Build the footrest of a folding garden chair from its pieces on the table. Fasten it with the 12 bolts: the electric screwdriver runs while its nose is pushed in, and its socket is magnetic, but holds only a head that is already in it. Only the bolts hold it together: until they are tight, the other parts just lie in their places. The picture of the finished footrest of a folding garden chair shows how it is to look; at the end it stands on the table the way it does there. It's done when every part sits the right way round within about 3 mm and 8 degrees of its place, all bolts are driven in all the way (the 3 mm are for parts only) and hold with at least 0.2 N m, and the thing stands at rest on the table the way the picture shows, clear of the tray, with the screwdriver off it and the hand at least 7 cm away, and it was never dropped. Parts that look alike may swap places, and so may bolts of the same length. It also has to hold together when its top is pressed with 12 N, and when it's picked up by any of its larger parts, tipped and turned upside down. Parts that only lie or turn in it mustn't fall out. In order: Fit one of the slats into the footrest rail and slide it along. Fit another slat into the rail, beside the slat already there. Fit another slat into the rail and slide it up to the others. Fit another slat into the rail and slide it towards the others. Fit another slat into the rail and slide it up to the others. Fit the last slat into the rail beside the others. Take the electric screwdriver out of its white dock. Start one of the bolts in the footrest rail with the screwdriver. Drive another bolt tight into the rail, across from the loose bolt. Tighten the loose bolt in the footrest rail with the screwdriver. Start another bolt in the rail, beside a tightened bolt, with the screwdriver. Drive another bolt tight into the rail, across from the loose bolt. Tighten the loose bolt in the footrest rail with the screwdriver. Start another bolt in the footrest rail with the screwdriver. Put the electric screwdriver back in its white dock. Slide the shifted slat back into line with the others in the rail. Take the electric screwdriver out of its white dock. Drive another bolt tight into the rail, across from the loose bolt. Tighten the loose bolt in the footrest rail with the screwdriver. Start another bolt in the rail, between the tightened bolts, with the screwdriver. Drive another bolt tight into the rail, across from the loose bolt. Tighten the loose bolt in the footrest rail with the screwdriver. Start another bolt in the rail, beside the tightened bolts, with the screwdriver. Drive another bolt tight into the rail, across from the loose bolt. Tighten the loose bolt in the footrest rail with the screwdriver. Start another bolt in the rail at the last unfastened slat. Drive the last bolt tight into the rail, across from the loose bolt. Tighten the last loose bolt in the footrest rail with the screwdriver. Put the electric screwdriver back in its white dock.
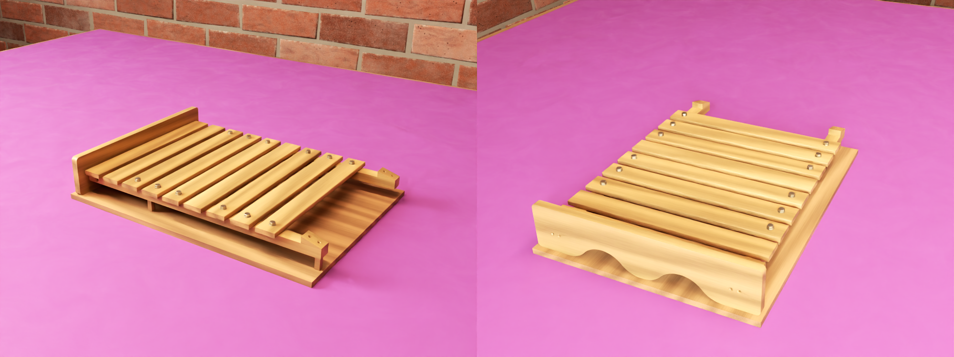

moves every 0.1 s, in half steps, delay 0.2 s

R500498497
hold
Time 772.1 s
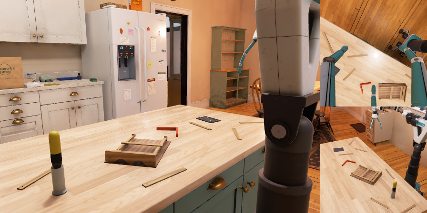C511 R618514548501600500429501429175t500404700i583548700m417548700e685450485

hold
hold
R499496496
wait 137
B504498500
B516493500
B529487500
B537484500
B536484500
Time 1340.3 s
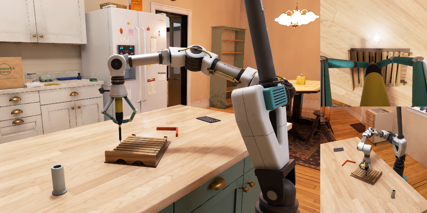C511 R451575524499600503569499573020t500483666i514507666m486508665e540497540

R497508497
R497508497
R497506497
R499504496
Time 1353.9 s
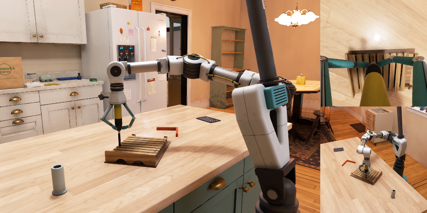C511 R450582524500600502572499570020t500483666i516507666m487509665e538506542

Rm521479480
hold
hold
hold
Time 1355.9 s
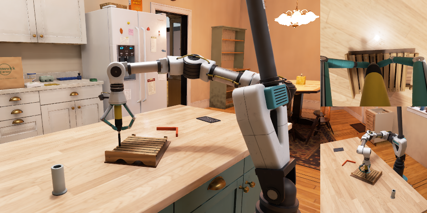C511 R450583524499600502572499569020t500484666i515508666m485506665e538506542

hold
hold
hold
R500498497i478491484m524481479
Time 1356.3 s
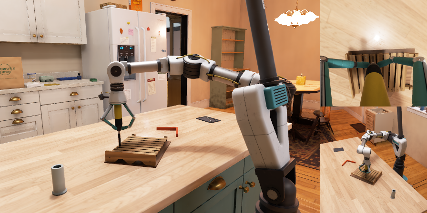C511 R450582524499600502572499569020t500484666i515508666m485506665e538506542

hold
hold
R503496497
Ri477490484
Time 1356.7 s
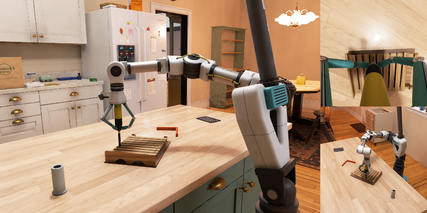C511 R450582524499600502572499569020t500484666i515508666m485507665e538506542

hold
hold
hold
hold
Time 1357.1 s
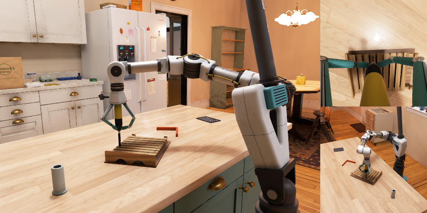C511 R451582524499600502572499569020t500483666i515508666m485506665e538506543

R502498496501500502500t500521487
R505498491508500506500
R509498485516500510500
R510498481520500512500m524482479
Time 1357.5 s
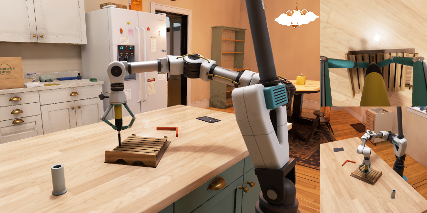C511 R451582524498600503572499569020t500483666i515508666m485506665e539505543

R512500480521500513500
R512500480523500515500
R512502480521500516500
R513502479521500516500
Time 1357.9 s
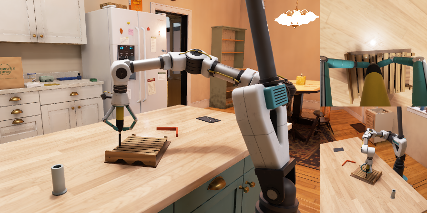C511 R452583522490598516572496569020t500483666i515508666m485507665e541499543

R513504479523500515500
R513504479523500515500
R512504480523500515500
R512506480523500515500
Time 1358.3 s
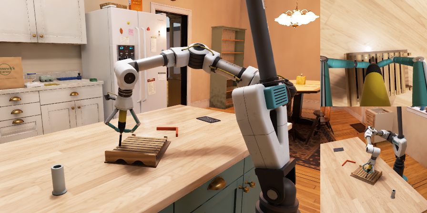C511 R453583520481594528573494568020t500484666i515508666m486506665e542493541

R510504481520500515500
R507500486i477489483
R505492491505500503500
R506486492m524483479
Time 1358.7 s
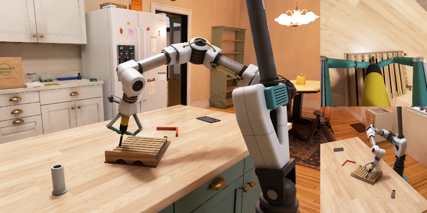C511 R454584518473588539573492568020t500484666i515508666m485506665e542488536

R511480494
R515476490
R518478490m525483479
R514484491t500520487
